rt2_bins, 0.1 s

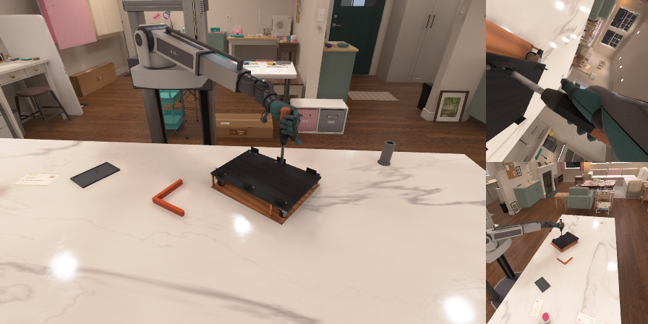R 636 606 203, 94 -18 -30, 17 98 -7, 0, tips 65 96 79, 21 41 86, 5 33 78, -11 31 73, -28 39 71. Base. Camera 1411 545 573, -85 -8 -52, -9 100 -1

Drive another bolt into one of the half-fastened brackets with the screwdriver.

0 127 128 128 128 128 128 255 128 128 128 128 128 128 128 128 128 128 128 128 128 128 128 128 128 128
